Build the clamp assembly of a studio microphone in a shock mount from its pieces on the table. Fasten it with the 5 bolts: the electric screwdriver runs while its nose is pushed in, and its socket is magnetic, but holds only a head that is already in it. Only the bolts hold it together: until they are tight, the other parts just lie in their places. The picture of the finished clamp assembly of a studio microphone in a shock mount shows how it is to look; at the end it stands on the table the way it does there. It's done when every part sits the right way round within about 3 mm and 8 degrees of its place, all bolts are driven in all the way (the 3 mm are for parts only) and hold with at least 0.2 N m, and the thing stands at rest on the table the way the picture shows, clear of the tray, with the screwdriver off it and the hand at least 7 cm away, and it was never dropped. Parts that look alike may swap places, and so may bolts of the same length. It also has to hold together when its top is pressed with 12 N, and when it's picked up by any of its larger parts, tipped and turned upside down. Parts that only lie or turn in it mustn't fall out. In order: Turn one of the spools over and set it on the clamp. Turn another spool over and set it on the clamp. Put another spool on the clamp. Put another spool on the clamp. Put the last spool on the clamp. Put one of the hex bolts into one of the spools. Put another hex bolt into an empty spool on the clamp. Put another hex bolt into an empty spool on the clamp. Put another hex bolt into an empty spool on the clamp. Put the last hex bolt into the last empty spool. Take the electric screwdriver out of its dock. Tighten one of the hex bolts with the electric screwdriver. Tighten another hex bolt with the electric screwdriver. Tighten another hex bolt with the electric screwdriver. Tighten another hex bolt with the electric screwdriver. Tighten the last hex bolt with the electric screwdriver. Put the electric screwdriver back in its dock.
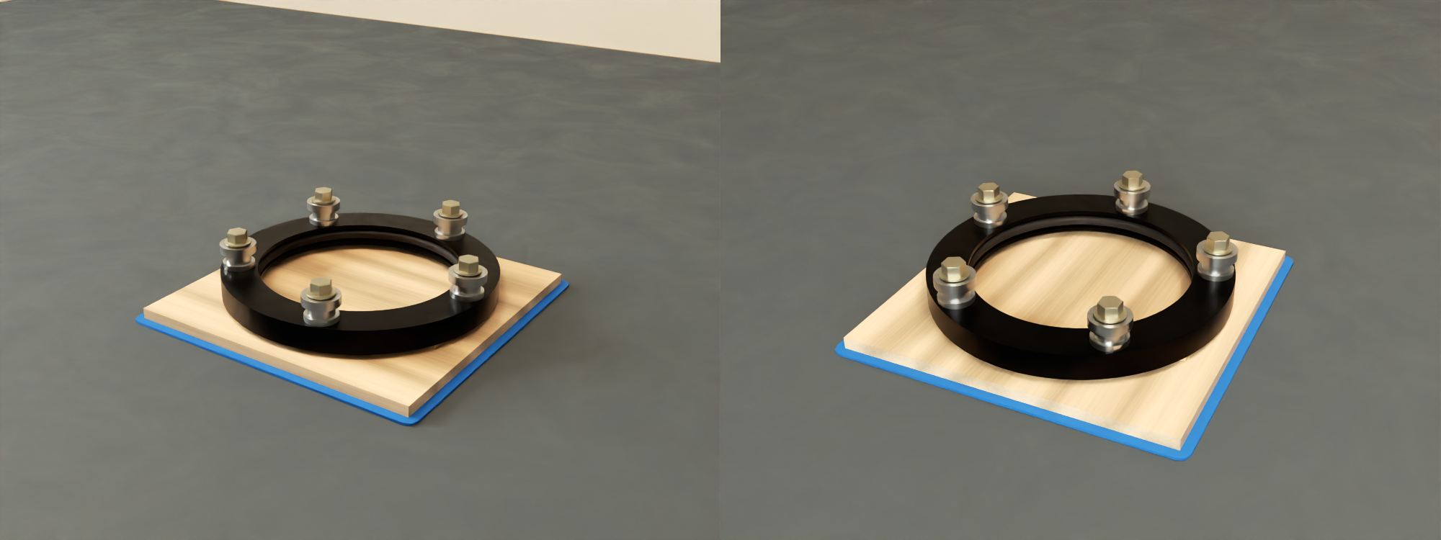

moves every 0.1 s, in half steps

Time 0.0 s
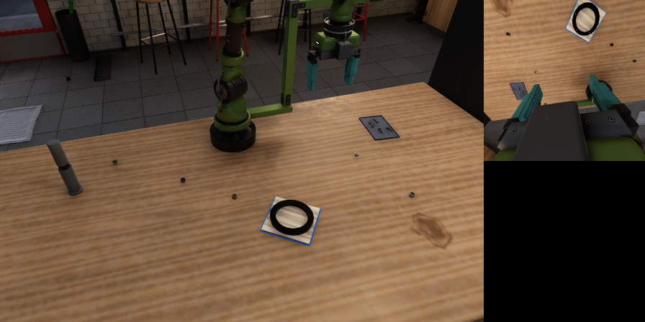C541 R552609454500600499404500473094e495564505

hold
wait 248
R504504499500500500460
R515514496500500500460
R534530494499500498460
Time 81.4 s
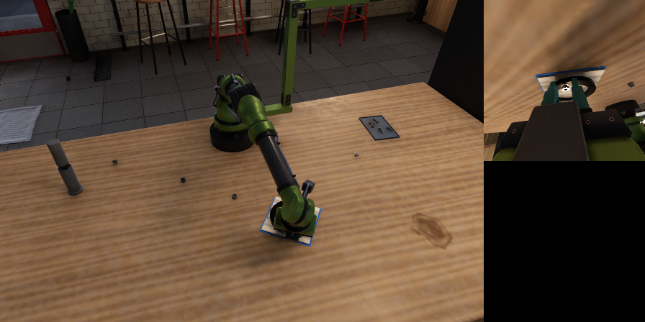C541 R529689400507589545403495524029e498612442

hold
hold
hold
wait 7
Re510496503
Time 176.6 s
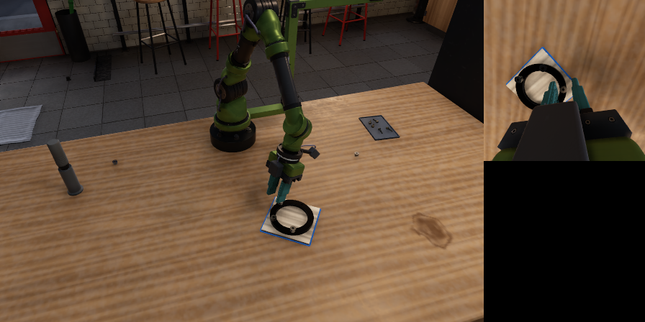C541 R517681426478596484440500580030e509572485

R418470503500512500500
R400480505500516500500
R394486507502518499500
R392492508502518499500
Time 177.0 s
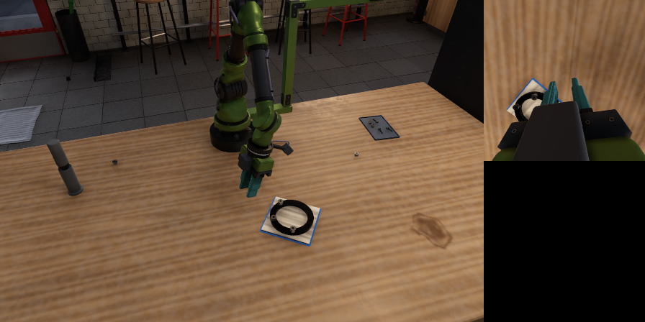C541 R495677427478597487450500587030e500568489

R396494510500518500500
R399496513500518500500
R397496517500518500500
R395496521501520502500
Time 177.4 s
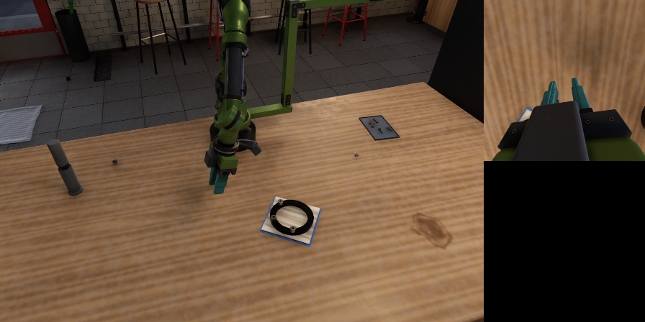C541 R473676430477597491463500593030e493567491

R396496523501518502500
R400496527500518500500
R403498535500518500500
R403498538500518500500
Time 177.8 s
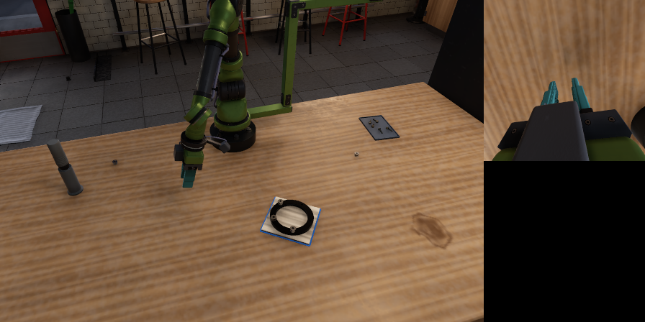C541 R454676436476597494474500597030e488566492

R401498539500518500500
R402496543500518500500
R404496547500518500500
R407494550500518500500
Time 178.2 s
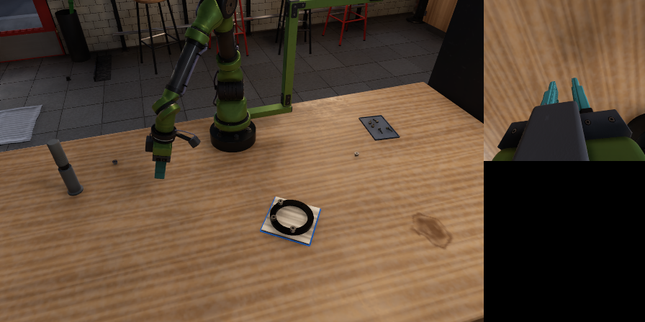C541 R433675445476597497487500599030e482566491

R411492554500518500500
R413494558500518500500
R414496559500518500500
R414498562500518500500
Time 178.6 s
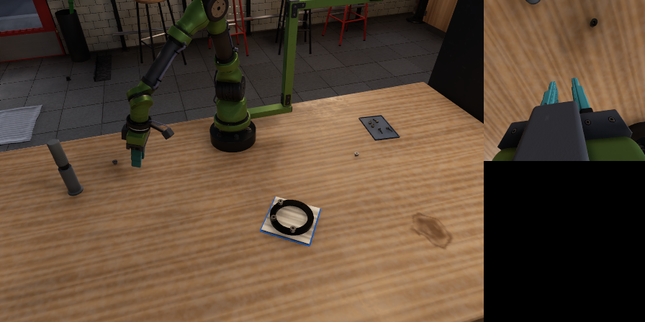C541 R411674459477597501503500600030e476567490

R415500564500518500500
R418504564500518500500
R419510565500518500500
R425516563500516500500
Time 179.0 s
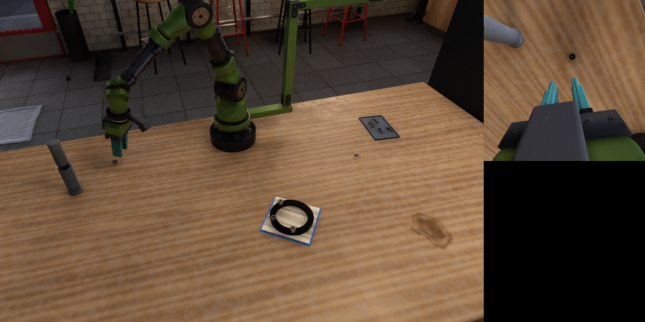C541 R396675471478597503514500599030e467570487

R436522555500510500500
R455528540500506500500
R478530520e474518482
R492522506
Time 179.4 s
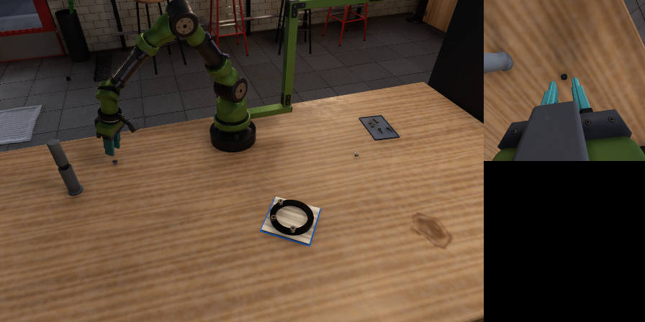C541 R386680480479598504520500598030e457575484

R497510500501500502500
hold
hold
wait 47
R500502500
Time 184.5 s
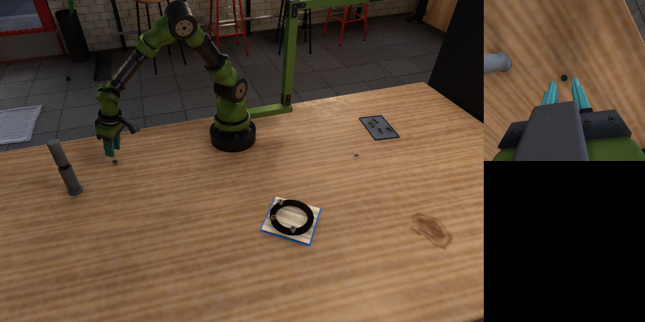C541 R385682480478597505520500598030e457575483

R500512500
R497524500
R493536501
R490542500
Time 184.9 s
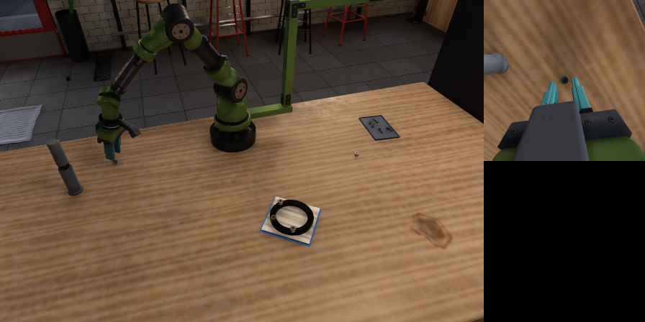C541 R385687480478597505520500598030e454577481

R493538501
R498532501500500500480
R500520500
R500508500
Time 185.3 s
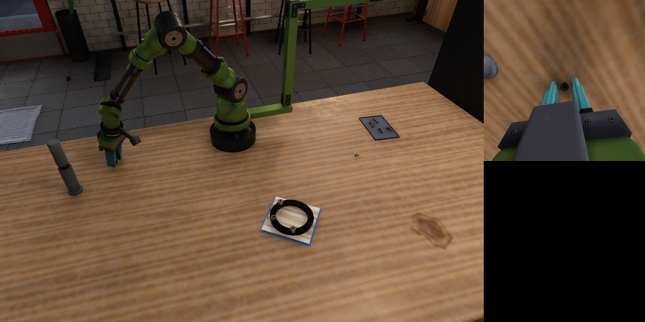C541 R384693480478597505520500598030e450581480

hold
hold
hold
hold
R500500500500500500494
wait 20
R500494500
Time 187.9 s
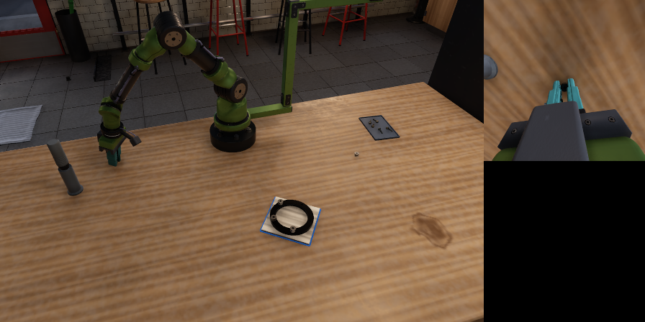C541 R384693480478597505520500598015e449581480

R500480500e515494493
R508468497
R519460485500496500500
R536460475500490500500
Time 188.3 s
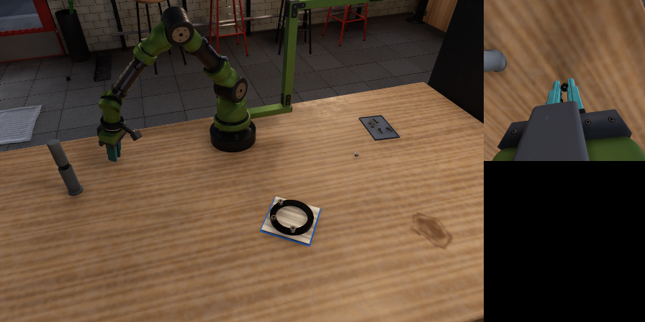C541 R387686478478597504518500598015e455578480

R557468456500480500500
R573478443500470500500
R582486439500464500500
R585492439500464497500
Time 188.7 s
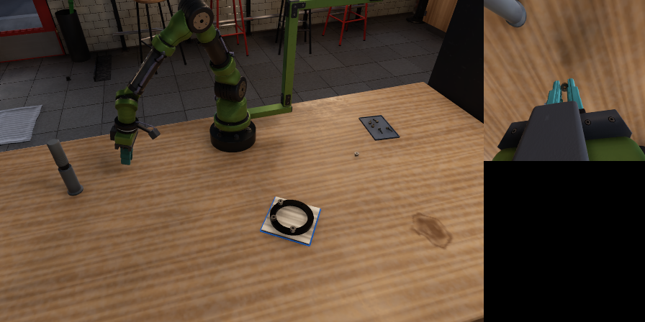C541 R402682466477597499495500600015e467572483

R585496439500464497500
R586496441500464500500
R591496444500464500500
R592496446499464498500
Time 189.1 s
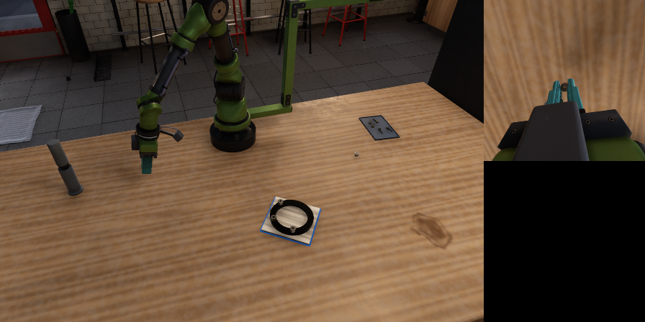C541 R422681454478597493469499595015e476568487

R592498449499464498500
R590500450500464500500
R593500450500464500500
R594500452502464499500
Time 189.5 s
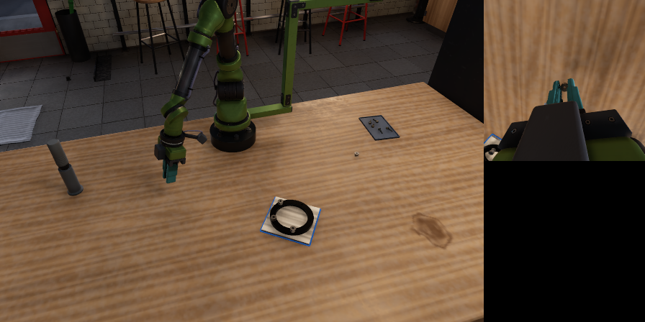C541 R442681443481597488444499583015e483566491

R598498457502462499500
R599496461499462498500
R597496465499464498500
R597496468499464498500
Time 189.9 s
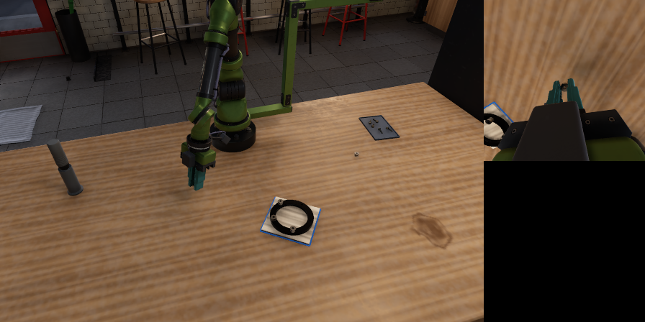C541 R463680435485597483424499564015e487566493

R599496471500464500500
R603496473500464500500
R603498473500464500500
R603498476500464497500
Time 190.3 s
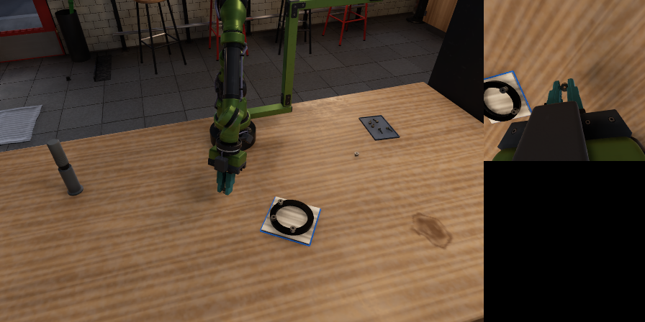C541 R485679429490597480409499541015e491566493

R602498481500464497500
R601498487500464500500
R601498490500462500500
R601498493500464500500
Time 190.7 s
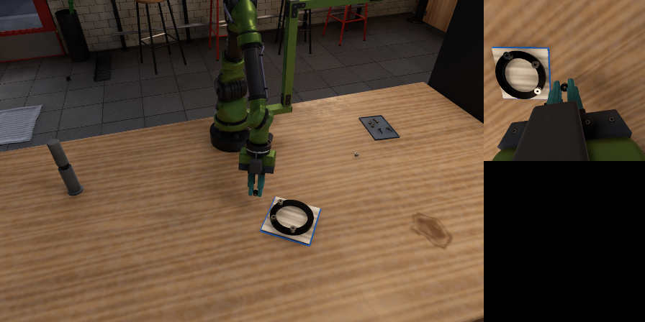C541 R504679426495597478402499518015e496567491

R602498494499464498500
R605502495499464498500
R606508496502464499500
R597516498502470499500
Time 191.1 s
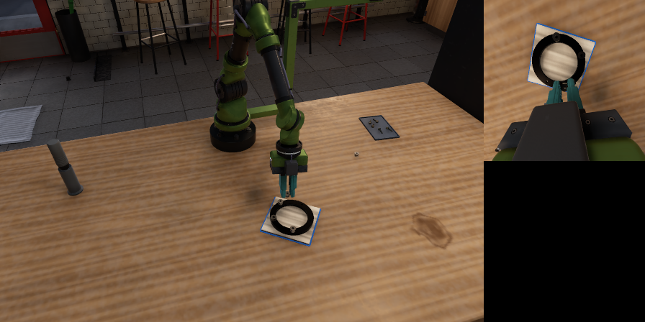C541 R530680425502598478401499488015e502569488

R576526499499480498500
R550532502499490498500
R523532500
R507526499
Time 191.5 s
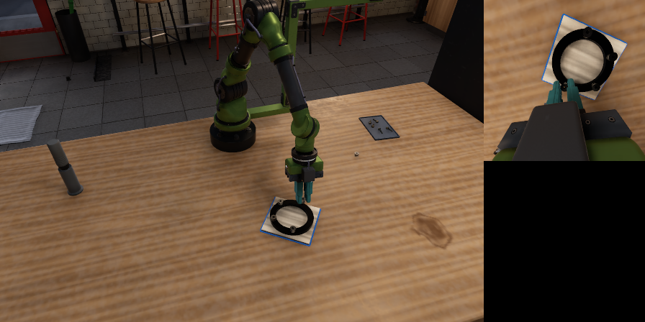C541 R539686425504597478402500482015e509573483

R500514500
hold
R499500498
hold
hold
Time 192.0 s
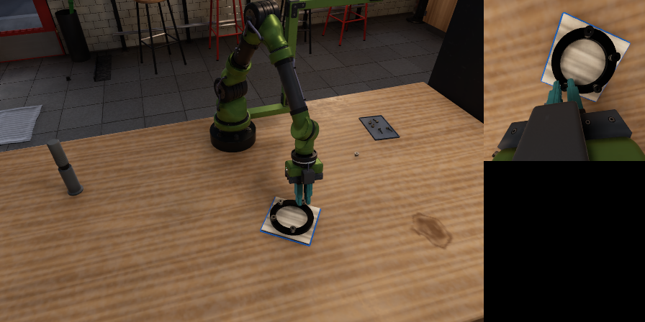C541 R539688425504597478402500482015e510574482

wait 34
R500502500
R499504498
R499504498
R499504498
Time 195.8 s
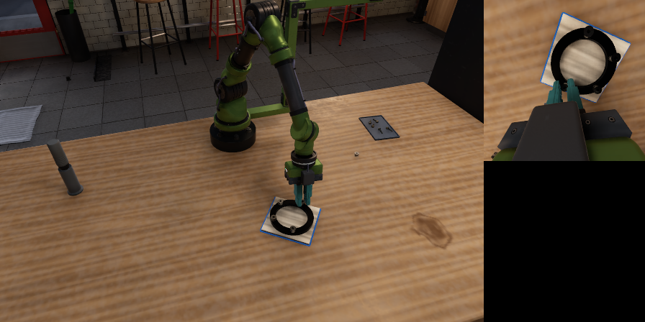C541 R538688425504597478402500482015e510574482

hold
R498504501500500500514
R498502501500500500511
hold
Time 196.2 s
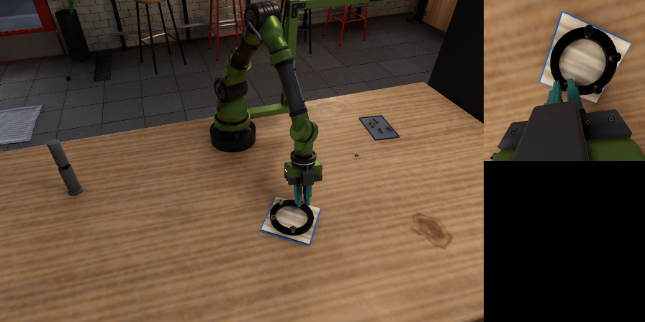C541 R538689425504597478402500482015e510574481

hold
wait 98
R500500500500500500504
R500490500
R500476500
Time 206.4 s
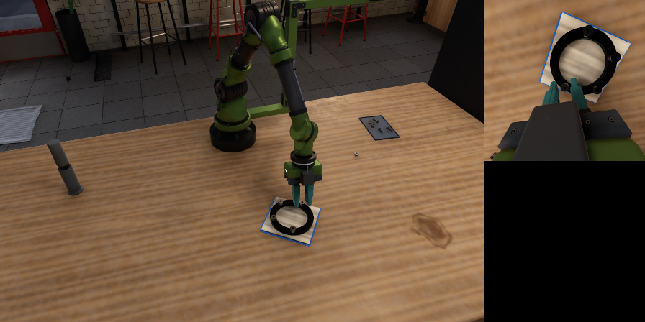C541 R538689425504597478402500482026e510574482

R509462508500498500500
R523452523500494500500
R542456544500492500500
R556470565500490500500
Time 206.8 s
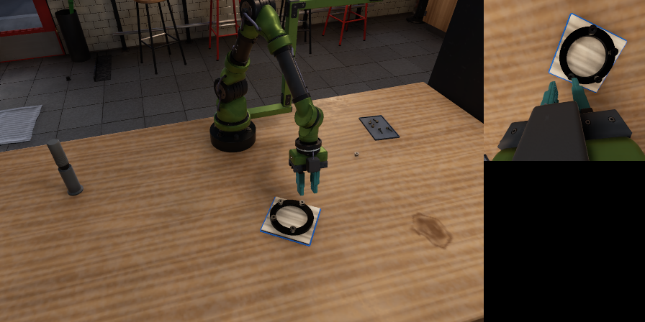C541 R543679430505597478402500478030e507570489

R566482578500488500500
R571490582501486502500
R571494582501486502500
R571492582500488500500
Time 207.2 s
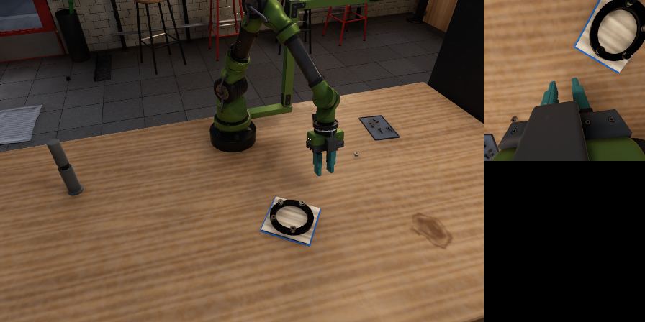C541 R558676447506597478405499469030e509569496

R571490582500488500500
R572490583502486499500
R570494583502486499500
R567494580500488500500
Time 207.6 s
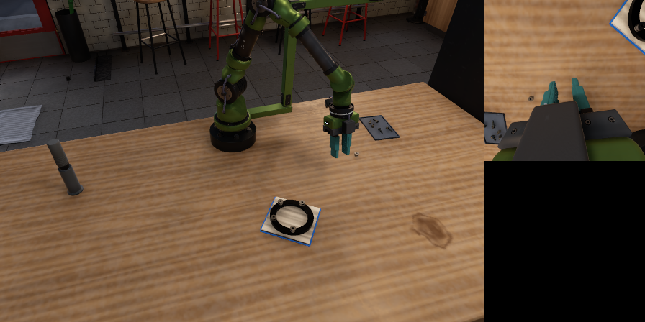C541 R573674465509597479408500460030e513569501

R568498581500488500500
R571502582502486499500e533514500
R567512572502488499500e537520486
R554526557500490500500e541524484
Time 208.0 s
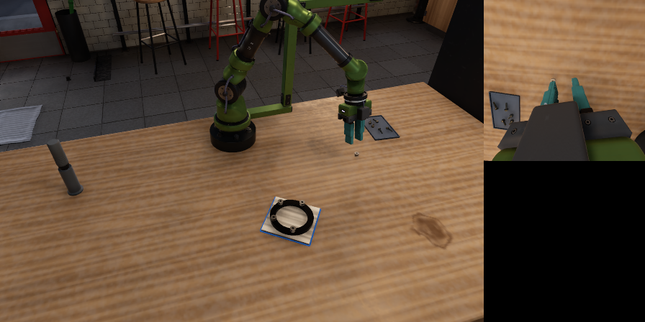C541 R588675481511597480412500452030e520572502

R538534539
R519536518502496499500
R506526505e513510490
hold
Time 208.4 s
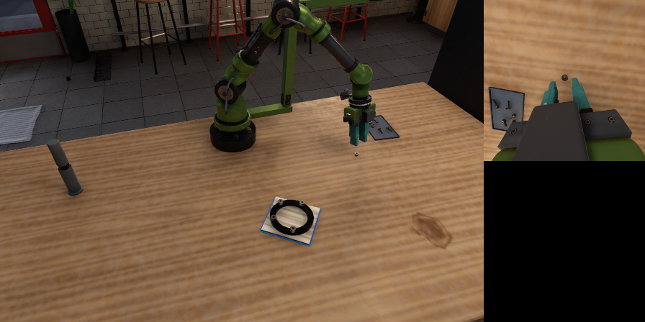C541 R593682487511597481414500449030e527576500

hold
hold
hold
R500500500
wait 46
R502510499
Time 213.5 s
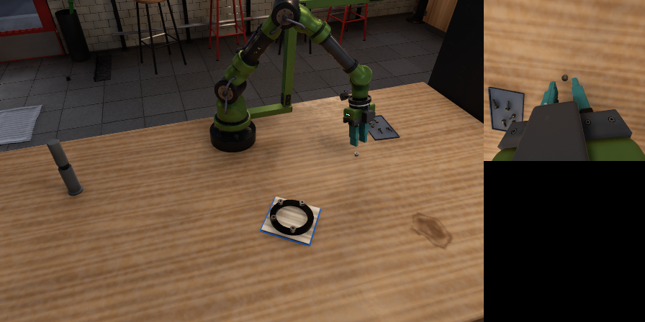C541 R593682487512597481414500449030e527576499

R500524497
R504536495
R504542492
R504538495497502500500
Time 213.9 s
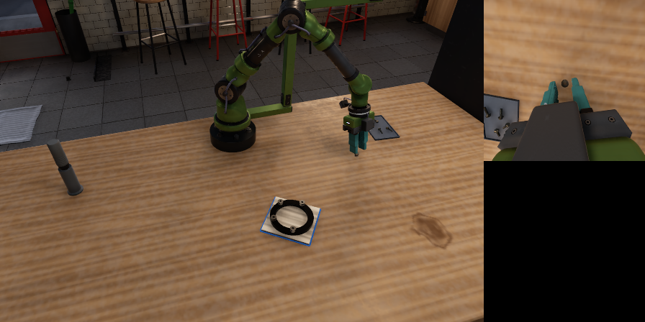C541 R594690485511597481414500449030e531579498

R500534497497502500480
R500522500500500500500
hold
hold
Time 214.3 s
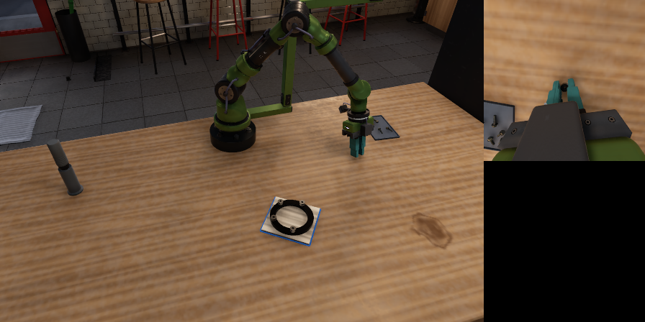C541 R594693485511597480414500449016e534581498

hold
hold
R500500500500500500494
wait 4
Re501498512
hold
hold
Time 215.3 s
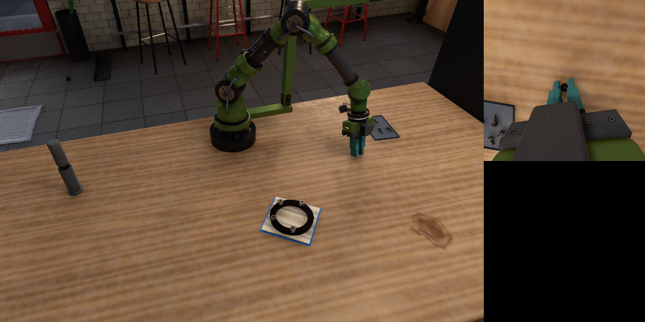C541 R594693485511597480414500449015e534581500

hold
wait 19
R500488500
R500472500e483490491
R493460488500504500500
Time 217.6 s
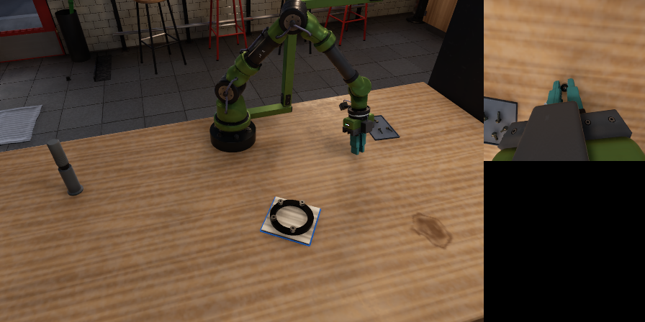C541 R594689485512597480414500450015e532580499

R483452472500508500500
R466458453500514500500
R449470431500522500500
R440482417500528500500
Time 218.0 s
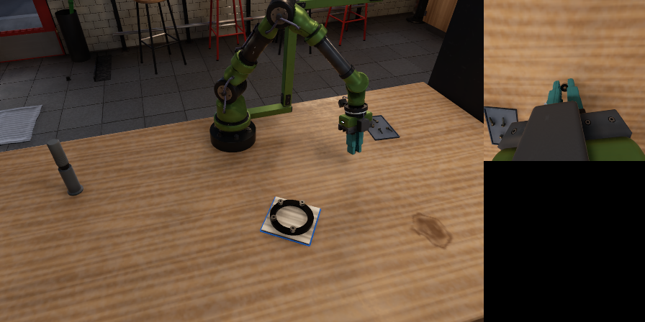C541 R585682473509597479408500461015e524575497

R440490413500528500500
R440494410500528503500
R439494408500528503500
R437496407500528500500
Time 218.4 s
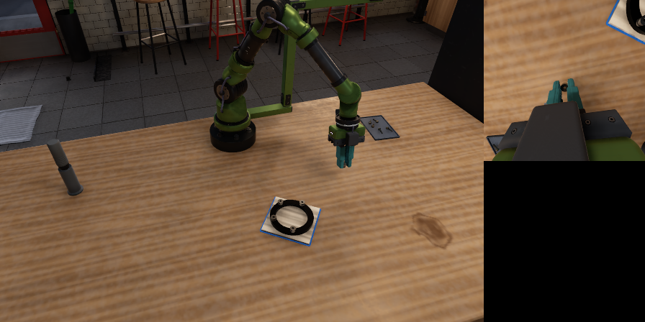C541 R574680456504597478402500479015e518573492

R437498407500528500500
R439498408498528501500
R438494411498528501500
R438494411498528501500
